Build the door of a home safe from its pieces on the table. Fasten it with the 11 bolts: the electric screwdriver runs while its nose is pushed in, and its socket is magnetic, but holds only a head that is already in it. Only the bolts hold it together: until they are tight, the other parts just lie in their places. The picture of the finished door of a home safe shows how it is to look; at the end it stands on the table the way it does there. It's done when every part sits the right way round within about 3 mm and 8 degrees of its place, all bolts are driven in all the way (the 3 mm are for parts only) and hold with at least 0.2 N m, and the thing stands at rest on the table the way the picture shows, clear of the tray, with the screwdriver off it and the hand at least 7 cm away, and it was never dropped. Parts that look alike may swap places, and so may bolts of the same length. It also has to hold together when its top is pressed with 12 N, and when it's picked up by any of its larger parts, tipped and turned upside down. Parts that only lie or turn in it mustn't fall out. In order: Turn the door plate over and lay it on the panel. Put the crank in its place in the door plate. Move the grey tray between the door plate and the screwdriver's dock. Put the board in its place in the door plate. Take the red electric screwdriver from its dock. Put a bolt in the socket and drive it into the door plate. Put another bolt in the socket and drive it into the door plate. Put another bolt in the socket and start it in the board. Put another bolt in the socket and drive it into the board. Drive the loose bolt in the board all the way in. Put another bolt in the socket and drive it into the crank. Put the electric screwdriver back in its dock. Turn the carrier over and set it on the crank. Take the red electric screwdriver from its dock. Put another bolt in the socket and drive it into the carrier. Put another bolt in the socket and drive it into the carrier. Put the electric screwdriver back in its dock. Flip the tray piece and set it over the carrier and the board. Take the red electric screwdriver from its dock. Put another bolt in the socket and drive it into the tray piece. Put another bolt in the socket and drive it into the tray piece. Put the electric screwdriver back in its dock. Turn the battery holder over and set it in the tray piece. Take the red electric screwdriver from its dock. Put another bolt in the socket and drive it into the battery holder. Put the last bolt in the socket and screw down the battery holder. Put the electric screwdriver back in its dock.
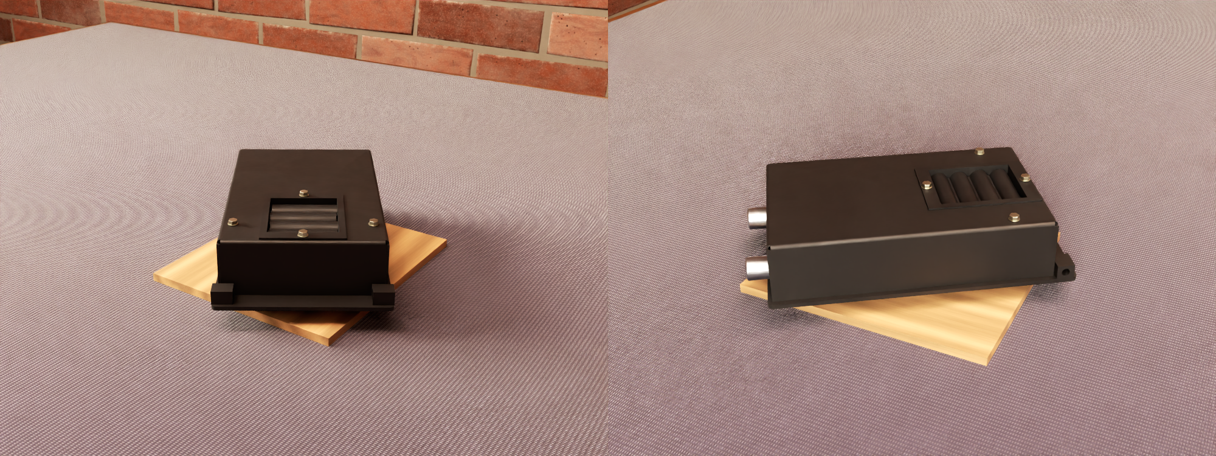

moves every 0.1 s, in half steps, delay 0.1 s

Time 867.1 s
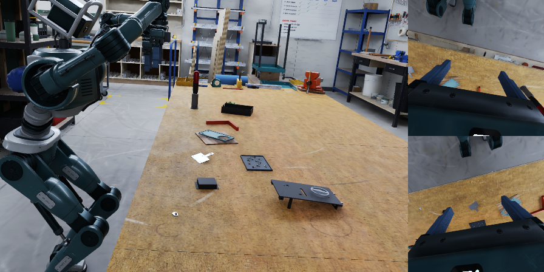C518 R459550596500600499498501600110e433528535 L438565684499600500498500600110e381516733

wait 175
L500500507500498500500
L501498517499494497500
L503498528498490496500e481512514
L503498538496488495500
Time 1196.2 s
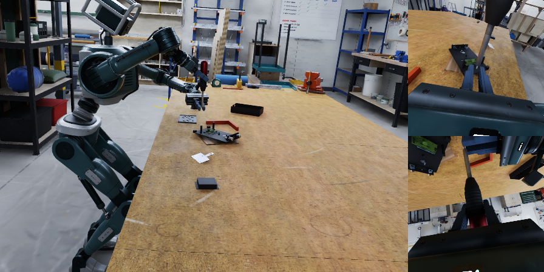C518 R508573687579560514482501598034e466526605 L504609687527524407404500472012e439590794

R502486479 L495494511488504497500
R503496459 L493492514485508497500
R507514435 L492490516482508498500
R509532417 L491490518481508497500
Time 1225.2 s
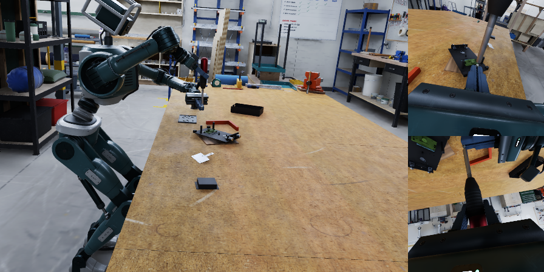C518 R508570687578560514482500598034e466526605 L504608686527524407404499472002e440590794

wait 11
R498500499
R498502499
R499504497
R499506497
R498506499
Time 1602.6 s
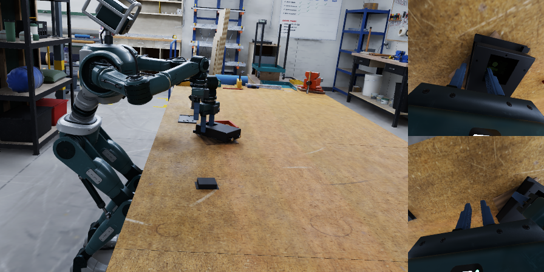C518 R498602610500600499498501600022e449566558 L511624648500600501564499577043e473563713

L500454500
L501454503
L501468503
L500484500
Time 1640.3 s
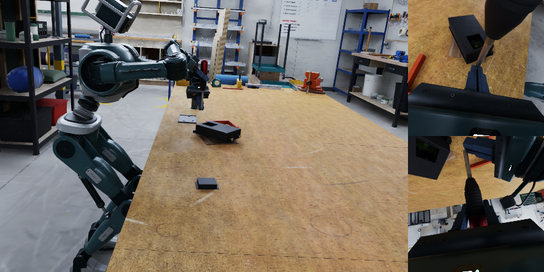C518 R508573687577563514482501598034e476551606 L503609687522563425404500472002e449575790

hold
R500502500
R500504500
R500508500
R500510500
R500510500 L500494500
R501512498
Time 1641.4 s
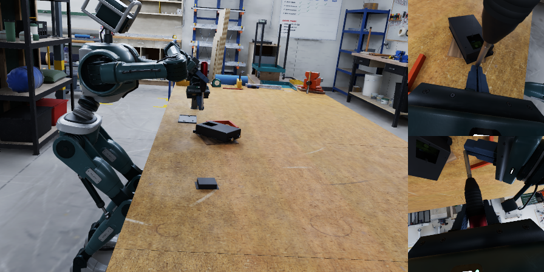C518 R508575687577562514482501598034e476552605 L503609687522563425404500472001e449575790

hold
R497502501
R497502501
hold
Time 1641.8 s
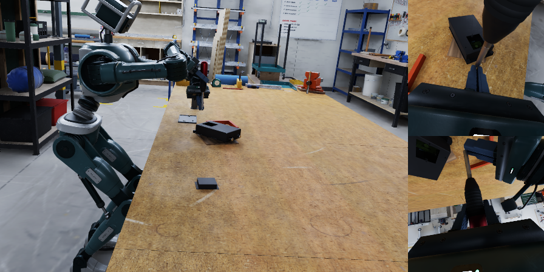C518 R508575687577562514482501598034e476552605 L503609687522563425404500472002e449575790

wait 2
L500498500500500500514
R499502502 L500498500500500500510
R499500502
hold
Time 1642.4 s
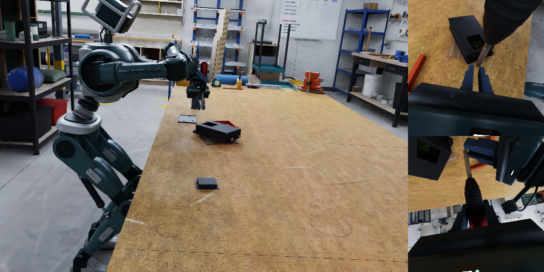C518 R508575687577563514482501598034e476552606 L503609687522562425404501472012e449575790

hold
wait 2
R500496500
hold
R500496500
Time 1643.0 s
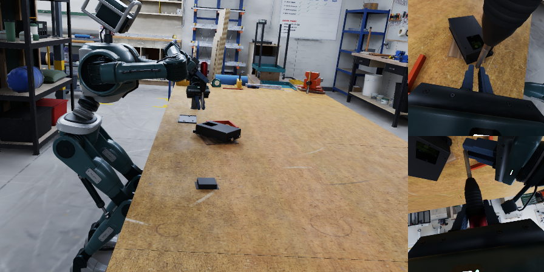C518 R508575687577563514482501598034e476552605 L503609687522562425404500472012e449575790

R500494500
R500488500 L499496502494500498500
R500482500 L499494502488498497500
R507482493 L499490502478498493500
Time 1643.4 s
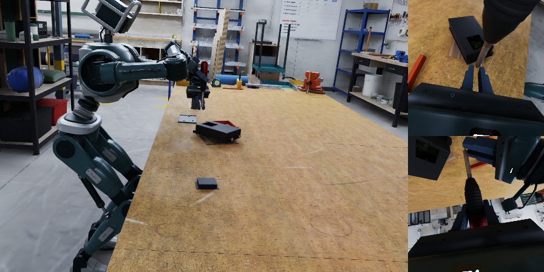C518 R508574687577563514482500598034e476552606 L503609687522561424404500472012e448575791

R517486478e496506478 L499486502472498488500
R534502460 L499484504468496486500
R548522446 L500482507467496488500
R552532443 L500482507467496488500
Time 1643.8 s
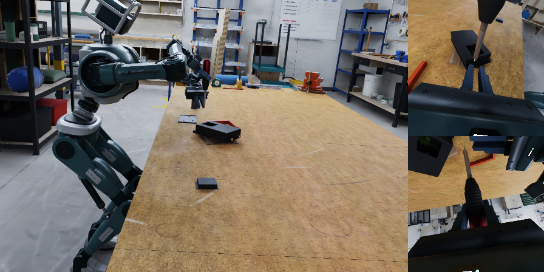C518 R512572682577563514482500598034e475553601 L503606688528543414405502470012e442582794

R547538447 L498486506469496489500
R533536462 L498486506469496489500
R517534478 L500484507470496487500
R506526492 L500486507473498489500
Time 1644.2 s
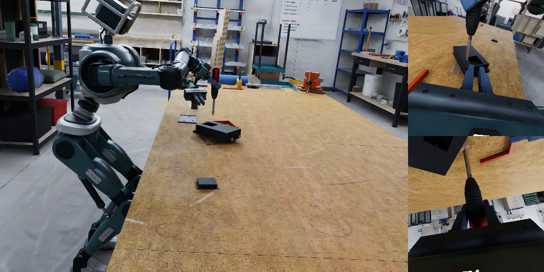C518 R523581671577563514482500598034e472560589 L503602690534517407406502466012e432595795

R499514497 L499490504481498492500
hold
hold
hold
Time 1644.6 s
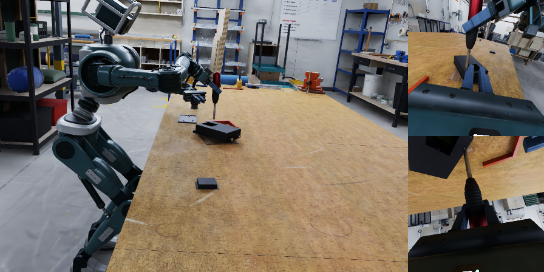C518 R523584670577563514482501598034e472561588 L503601691536505407407503464012e429601794

hold
hold
hold
hold
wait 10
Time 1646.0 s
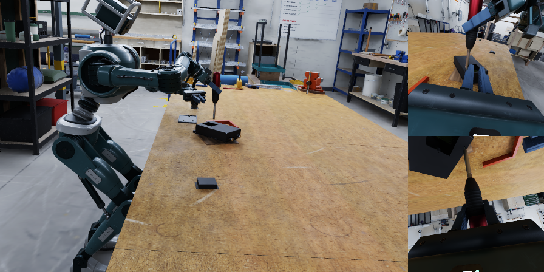C518 R523584670577563514482500598034e472561589 L503601691536505407407503464012e429601793

hold
hold
hold
hold
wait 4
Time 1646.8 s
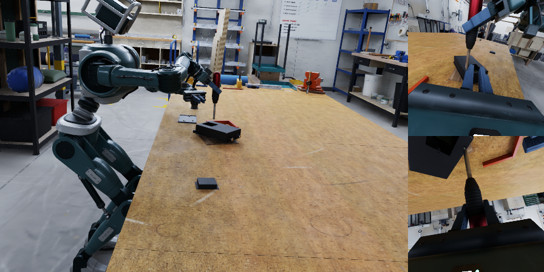C518 R523584670577563514482500598034e472561589 L503601691536505407407503464012e429601793

hold
hold
hold
hold
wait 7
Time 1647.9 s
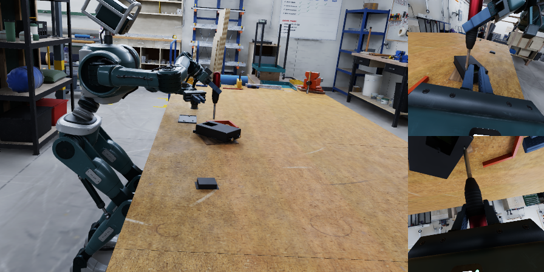C518 R523584670577563514482501598034e472561589 L503601691536505407407503464012e429601793

R500500500
R500504500
R500508500
R500508500
R500506500
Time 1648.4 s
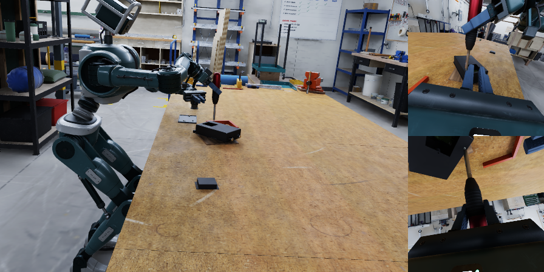C518 R523585670577563514482501598034e472561588 L503601691536505407407503464012e429601793

R500504500
R500504500
R500504500
R500506500
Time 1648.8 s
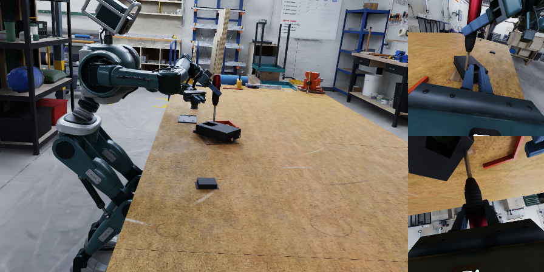C518 R523586670577563514482500598034e472562588 L503601691536505407407503464012e429601793

R500498500
R500498500
hold
hold
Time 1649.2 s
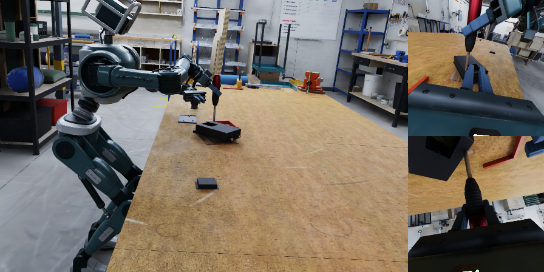C518 R523586670577563514482500598034e472562588 L503601691536505407407503464012e429601793

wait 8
R501500503
hold
R499502502
R497502501
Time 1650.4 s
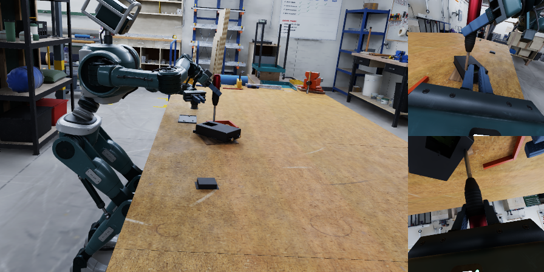C518 R523586671577563514482501598034e472562589 L503601691536505407407503464012e429601793

R498502499
R499502497
hold
R501500498
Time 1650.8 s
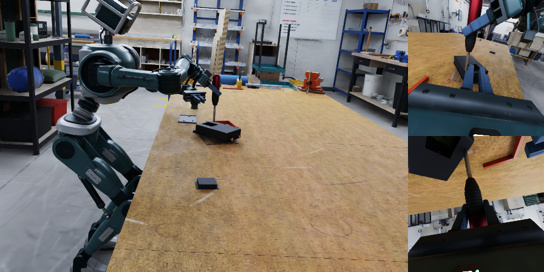C518 R523586670577562514482500598034e472562588 L503601691536505407407503464012e429601793

hold
R503502499
R503500499
R502500501
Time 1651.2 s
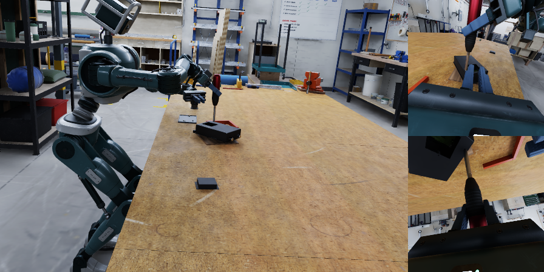C518 R523586670577563514482500598034e472562588 L503601691536505407407503464012e429601793

R501500503
hold
R500500500
hold
hold
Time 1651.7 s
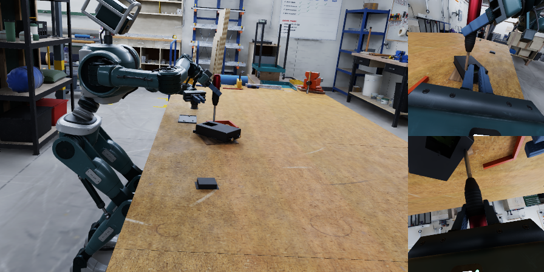C518 R523586671577563514482501598034e472562589 L503601691536505407407503464012e429601793

R500500500
hold
hold
Re498480496
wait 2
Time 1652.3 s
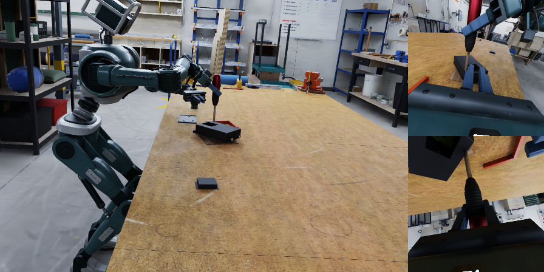C518 R523586671577563514482501598034e472560588 L503601691536505407407503464012e429601793

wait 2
R500502500
R498506499
R498508499
R500508500
R500508500
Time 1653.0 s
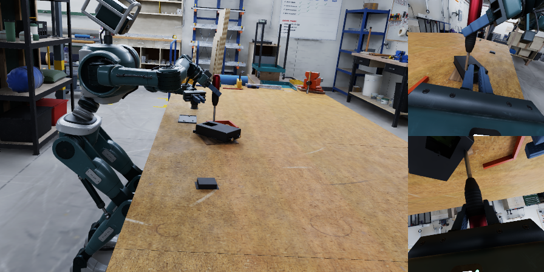C518 R523587670577562514482500598034e472560588 L503601691536505407407503464012e429601794

R500510500
hold
R500510500
hold
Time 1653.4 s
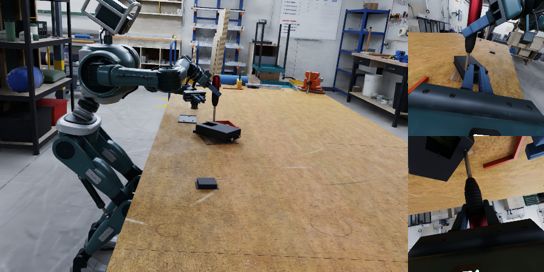C518 R523587670577562514482501598034e472560588 L503601691536505407407503464012e429601793

R500510500
hold
R500510500
hold
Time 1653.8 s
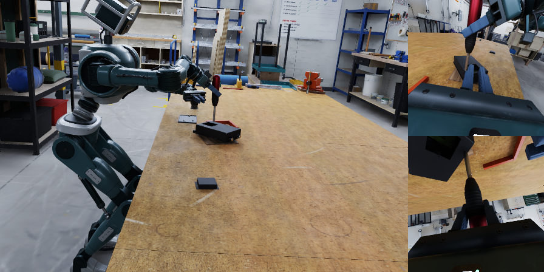C518 R523587670577562514482501598034e472560588 L503601691536505407407503464012e429601793

R500512500
hold
hold
hold
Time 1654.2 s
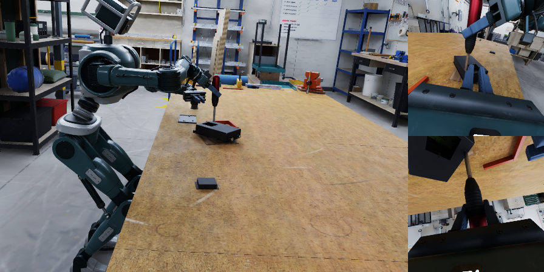C518 R523588670577562514482501598034e472560588 L503601691536505407407503464012e429601793

hold
R500510500
R500512500
hold
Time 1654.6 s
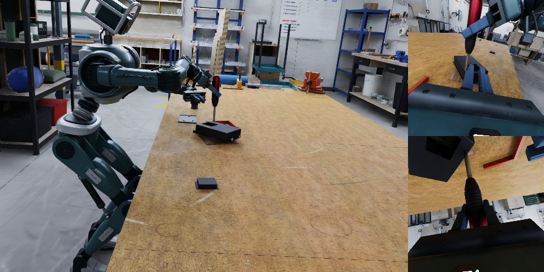C518 R523588670577562514482501598034e472560588 L503601691536505407407503464012e429601793

hold
hold
hold
R500512500
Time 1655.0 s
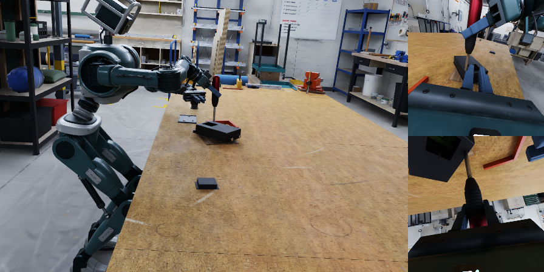C518 R523588670577562514482501598034e472560588 L503601691536505407407503464012e429601793

hold
hold
hold
hold
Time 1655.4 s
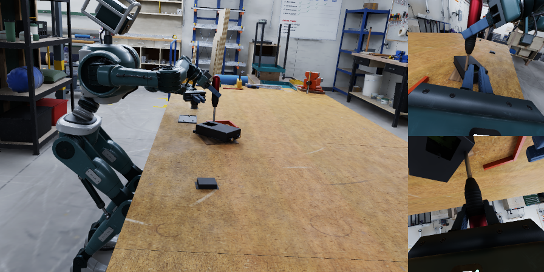C518 R523588670577562514482501598034e472561588 L503601691536505407407503464012e429601793

R498512499
hold
hold
hold
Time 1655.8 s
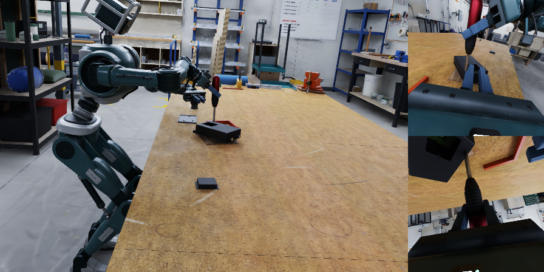C518 R523588670578562514482500598034e472561588 L503601691536505407407503464012e429601794

R500512500
hold
hold
hold
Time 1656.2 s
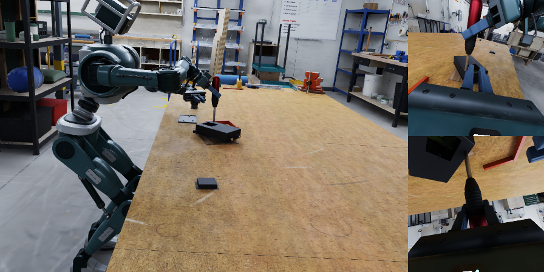C518 R523588670577562514481501598034e472561588 L503601691536505407407503464012e429601794

R498512499
hold
hold
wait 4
Re498478499
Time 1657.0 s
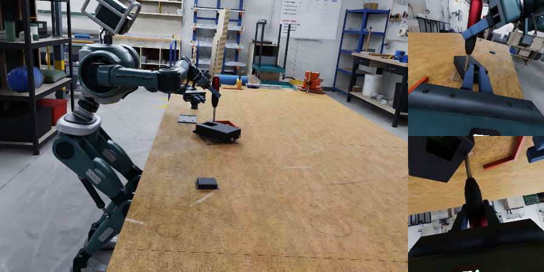C518 R523588670578561514482500598034e472561588 L503601691536505407407503464012e429601794

hold
hold
hold
hold
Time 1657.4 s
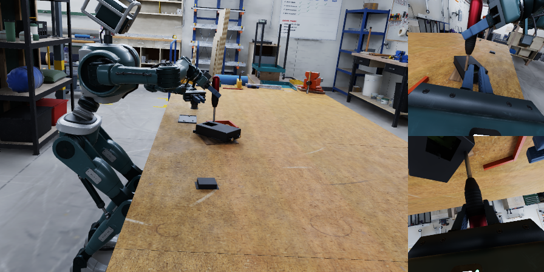C518 R523588670578561514482500598034e471558588 L503601691536505407407503464012e429601793

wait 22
L501502503503500499500
R500508500 L497504508506500499497
R500504500 L493508514514502493506
R503500499 L488514518527504484515
R503498499 L482522519546508478500
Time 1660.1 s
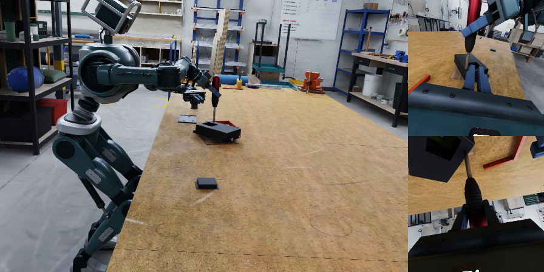C518 R523588670577562514482500598034e471557588 L502601693536509407407507465008e428598795

R501494498 L480528523562512472493
R501494498 L481532528569518469500
R501492498 L481534528569522469500
R500488500 L481534526567526472500
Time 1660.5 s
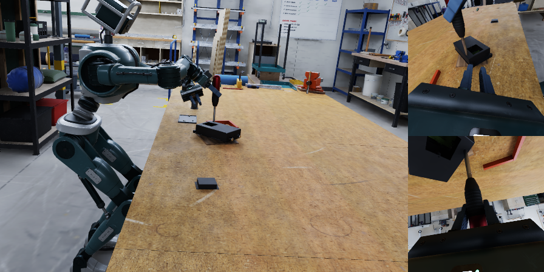C518 R523588670576563514482500598034e471557588 L497608698532545416410541488009e431582800

R498484499 L481532526566530477500
R497478501 L478530526565536481500
R496468502 L478532526564540483500
R485448504 L478530526561544488500
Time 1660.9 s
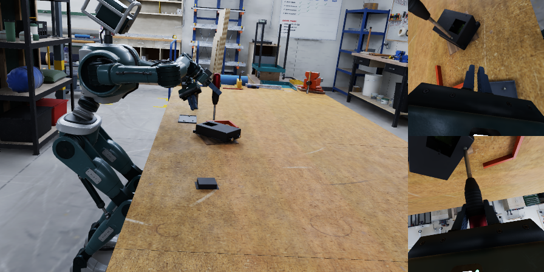C518 R523585670577563514482500598034e471555588 L493614703525573437419552527009e436578799

R470432506 L477528528560548492500
R458432508 L477526531560550497500
R453442509 L477524531557550502500
R461458508 L480526527552548505500
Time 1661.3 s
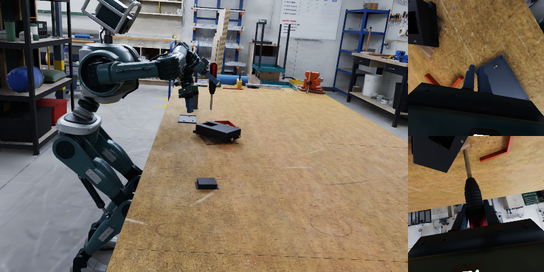C518 R516571672577563514482500598034e470546590 L488621710513595472444530577009e448575791

R473470504 L483530525545544508500
R486486503 L488532518532530507500
L492528509518518505500e516498484
R499498502 L497522505
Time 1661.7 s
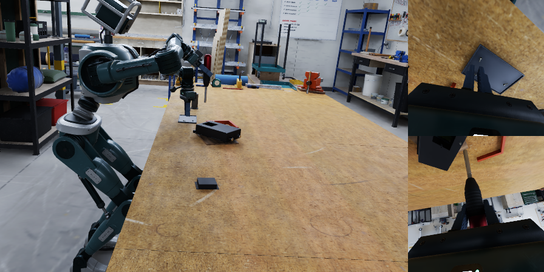C518 R511565673577563514482500598034e470544590 L485626715504600497466504594009e454574785

L499514502503502499500
L499508502
hold
hold
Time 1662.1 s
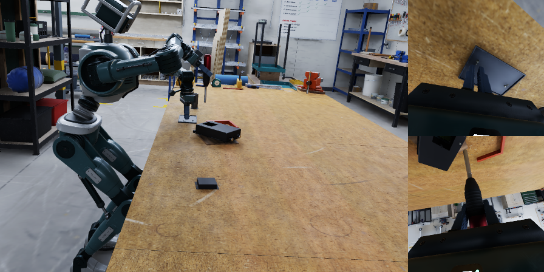C518 R511565673577563514482501598034e470543591 L485630715504600501470500595009e455574784

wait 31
L498504499499496502500
L498508499499490502500
L500508500500488500500
L500508500500490500500
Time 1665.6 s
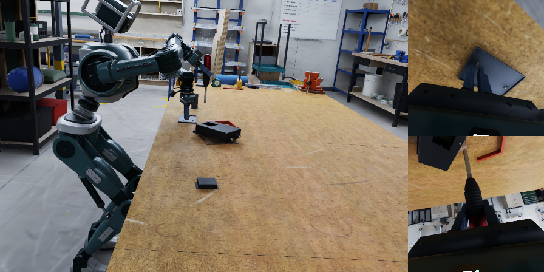C518 R511565673577563514482500598034e470543591 L485631715503600501465500594009e455575784

L497508501
L497508501
L498506499
L500506500
